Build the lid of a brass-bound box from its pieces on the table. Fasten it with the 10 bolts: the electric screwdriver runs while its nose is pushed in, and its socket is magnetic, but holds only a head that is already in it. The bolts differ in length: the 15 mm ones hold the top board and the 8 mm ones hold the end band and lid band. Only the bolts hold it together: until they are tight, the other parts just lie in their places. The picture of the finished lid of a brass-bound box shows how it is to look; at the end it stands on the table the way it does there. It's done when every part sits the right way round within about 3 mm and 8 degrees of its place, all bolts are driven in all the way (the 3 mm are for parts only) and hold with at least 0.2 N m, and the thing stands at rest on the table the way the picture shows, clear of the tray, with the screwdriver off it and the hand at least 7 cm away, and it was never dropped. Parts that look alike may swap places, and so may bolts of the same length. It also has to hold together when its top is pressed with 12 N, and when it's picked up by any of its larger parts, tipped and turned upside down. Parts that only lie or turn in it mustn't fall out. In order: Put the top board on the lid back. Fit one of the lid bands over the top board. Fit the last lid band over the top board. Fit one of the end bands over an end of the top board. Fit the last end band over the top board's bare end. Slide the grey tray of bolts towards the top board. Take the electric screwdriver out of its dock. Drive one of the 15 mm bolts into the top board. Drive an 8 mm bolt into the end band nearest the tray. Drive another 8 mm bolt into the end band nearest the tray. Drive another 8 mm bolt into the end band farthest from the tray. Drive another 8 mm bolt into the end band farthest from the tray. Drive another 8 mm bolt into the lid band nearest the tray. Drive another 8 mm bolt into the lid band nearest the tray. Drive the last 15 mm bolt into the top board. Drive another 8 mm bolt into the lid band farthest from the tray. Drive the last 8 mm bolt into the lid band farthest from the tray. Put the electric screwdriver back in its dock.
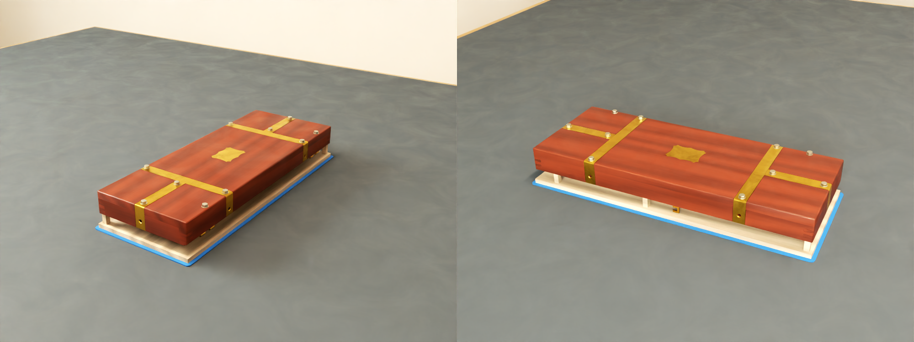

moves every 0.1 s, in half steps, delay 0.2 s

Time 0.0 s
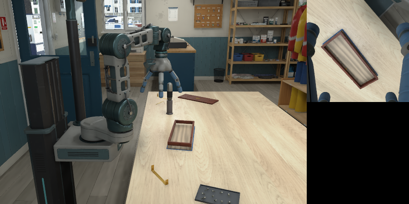C516 R508575568499600500503500600161t500407658i593500658m500593658r407500658e462517513

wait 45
Ri506500498r494500498
Ri515500493r485500493
Ri520500488r480500488
Ri519500488r481500488
Ri514500490r486500490
Ri512500490r488500490
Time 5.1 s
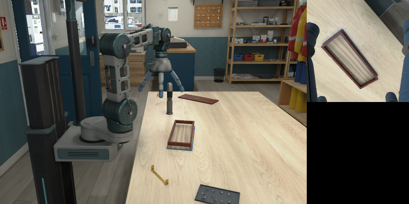C516 R508575568499600500503500600161t500407658i609500649m500593658r391500649e462517513

hold
hold
hold
hold
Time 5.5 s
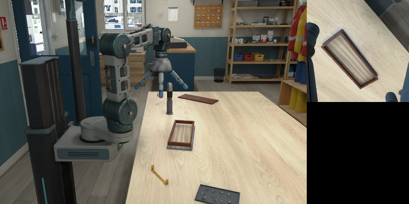C516 R508575568499600500503500600161t500407658i623500639m500593658r377500639e462517513

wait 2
R500498500
R500488500e500488500
R500472500e500472500
R500458500e500456500
R500448500e500444500
